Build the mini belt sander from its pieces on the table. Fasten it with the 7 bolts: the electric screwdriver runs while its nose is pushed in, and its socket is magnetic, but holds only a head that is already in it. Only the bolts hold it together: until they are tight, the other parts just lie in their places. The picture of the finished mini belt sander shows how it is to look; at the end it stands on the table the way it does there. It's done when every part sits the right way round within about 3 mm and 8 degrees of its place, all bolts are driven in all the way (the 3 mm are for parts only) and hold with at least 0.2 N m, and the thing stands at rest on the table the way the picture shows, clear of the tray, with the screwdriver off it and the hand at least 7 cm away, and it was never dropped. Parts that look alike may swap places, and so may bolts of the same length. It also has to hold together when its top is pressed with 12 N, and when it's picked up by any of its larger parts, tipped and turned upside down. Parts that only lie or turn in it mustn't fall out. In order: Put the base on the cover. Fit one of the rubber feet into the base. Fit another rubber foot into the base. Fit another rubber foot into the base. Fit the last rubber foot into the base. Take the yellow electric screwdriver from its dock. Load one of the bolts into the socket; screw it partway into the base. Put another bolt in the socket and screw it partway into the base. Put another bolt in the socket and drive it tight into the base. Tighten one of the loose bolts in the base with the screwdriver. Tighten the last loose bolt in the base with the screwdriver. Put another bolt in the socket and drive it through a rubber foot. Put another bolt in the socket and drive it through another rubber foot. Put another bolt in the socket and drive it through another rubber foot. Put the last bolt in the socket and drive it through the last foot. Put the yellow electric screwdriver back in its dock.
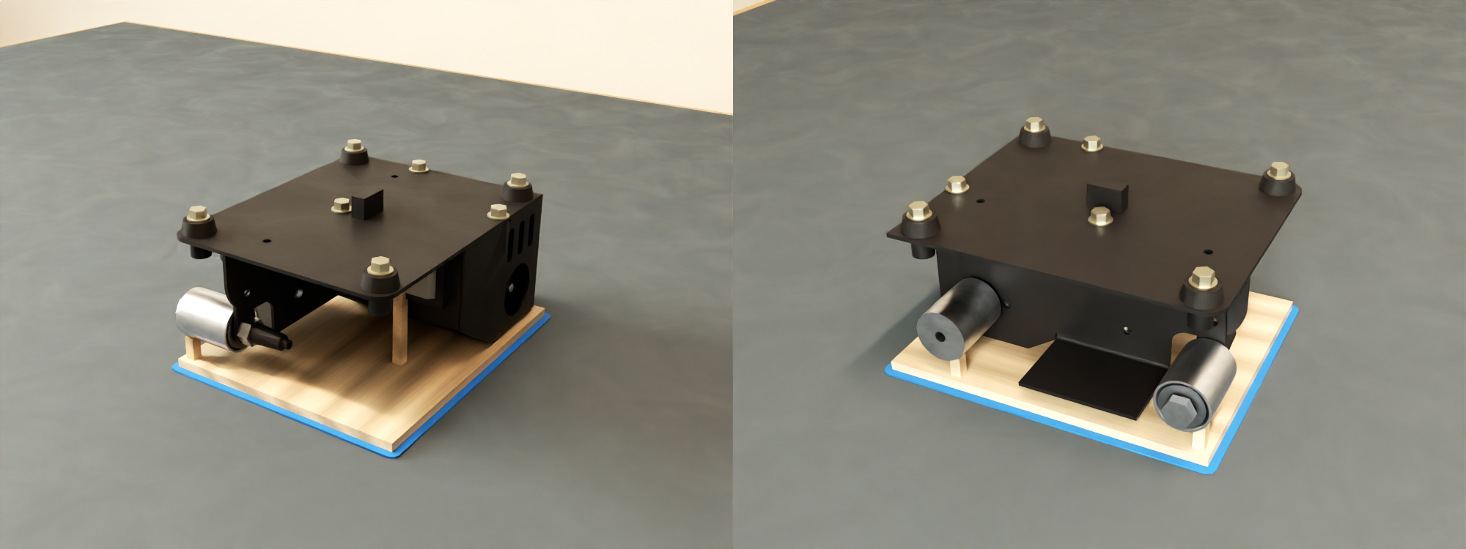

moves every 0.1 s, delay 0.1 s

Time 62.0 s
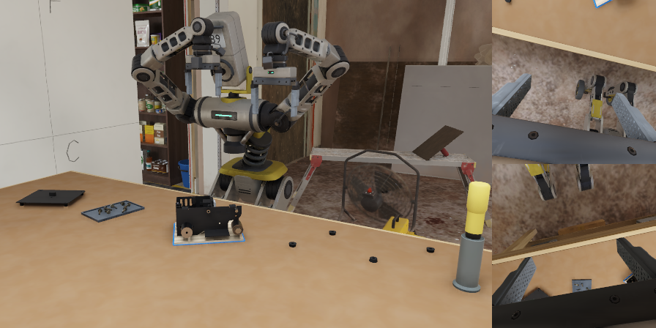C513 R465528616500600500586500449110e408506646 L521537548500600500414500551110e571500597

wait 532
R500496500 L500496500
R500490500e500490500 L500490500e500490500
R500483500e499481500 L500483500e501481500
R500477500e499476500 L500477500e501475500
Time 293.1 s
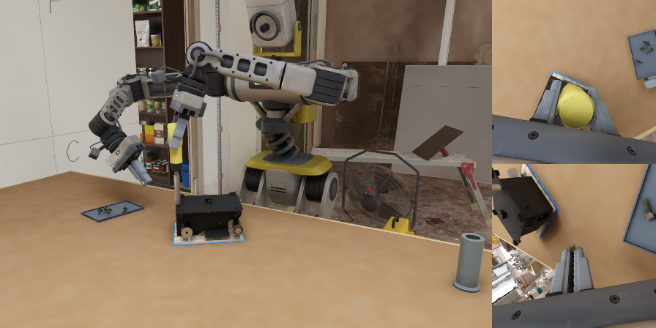C513 R433584539564570470433571521004e402524624 L457549495467594488466500594034e545513494

R517493496465477498500
R517493497464479499500
R518493497463481500500 L500503500
R519493496463483500500e502512500 L500501500
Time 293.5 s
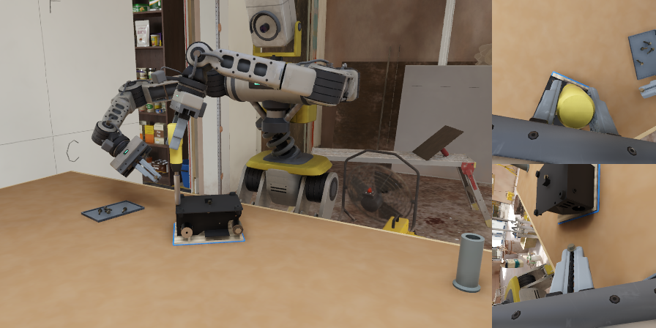C513 R440581538578551463437567461004e403529626 L457549495467594488466500594034e545513494

R520492496462485500500 L500500500
R521492497461487501500 L500500500
R521492497464490501500
R521492497469493501500
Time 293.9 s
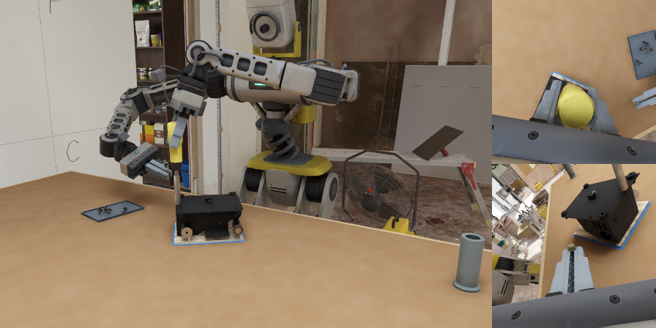C513 R449577536586529459451530418004e404536626 L457548495467594489466500594034e545513494

R519494497479495500500
R514496498489498500500
R507498499
R502499500
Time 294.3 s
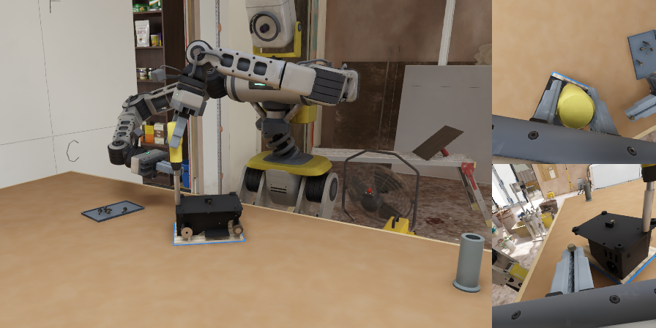C513 R457574535589516458457501410004e405541626 L457548495467594488466500594034e545513494

hold
hold
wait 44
L500497500
L500490500
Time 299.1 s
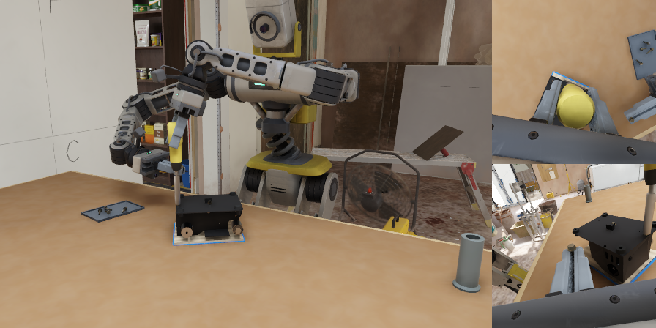C513 R457574535589516457457500410004e405541626 L457548495467594488466500594034e545513494

L500477500
L500465501
L499461508
L498462520
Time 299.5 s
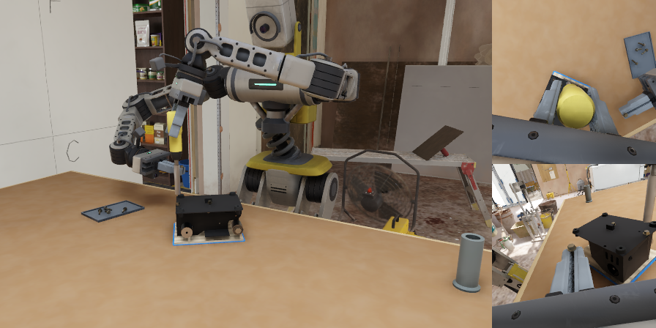C513 R457574535589516457457500410004e405541626 L457540495468594489466500594034e544509495

L497470535
L496484546
L496495551e487491509
L496499552
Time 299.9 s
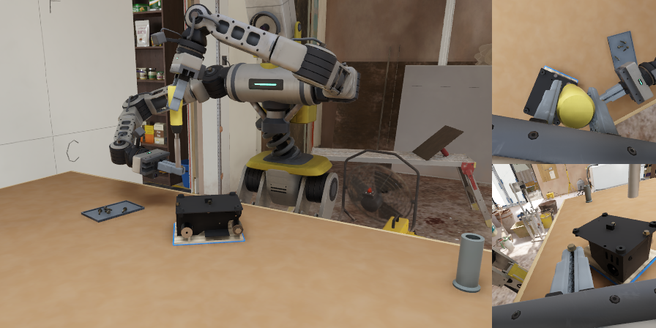C513 R457574535589516457457500410004e405541626 L456528509468594488466500594034e539502498

R500500500499500500500 L496500548
L497501540
L498504528
L499508516
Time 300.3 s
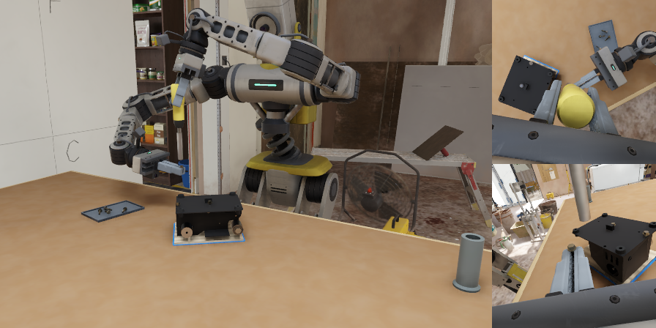C513 R457574535589516457457500410004e405541626 L454528529467594488466500594034e532500503

L500507507
L501503502
hold
hold
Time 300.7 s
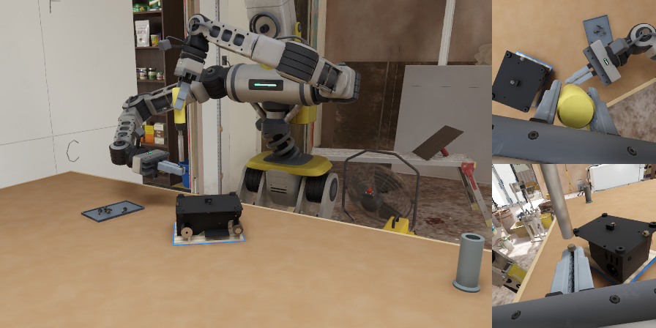C513 R457574535589516457457500410004e405541626 L454531534467594489466500594034e531500504

hold
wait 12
L500500500
L500504500
L500507501
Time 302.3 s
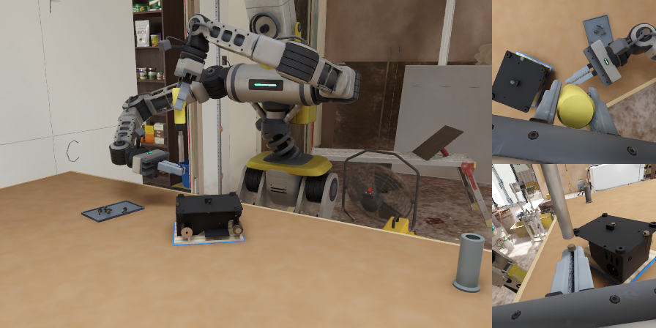C513 R457574535589516457457500410004e405541626 L454531534467594489466500594034e531501504

L500507501
L500507501
L500507500
L500506500
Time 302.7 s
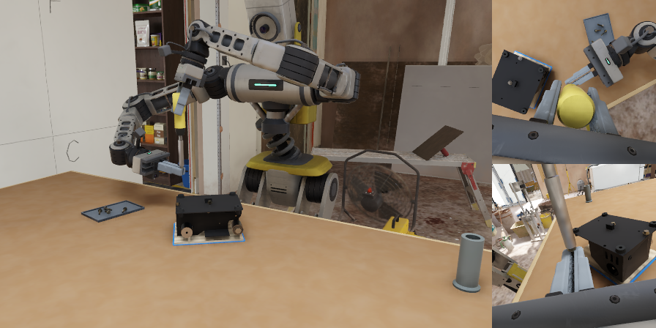C513 R457575535589516457457500410004e405541626 L454534534467594489467500594034e531502503

L500507500
L500507500
hold
hold
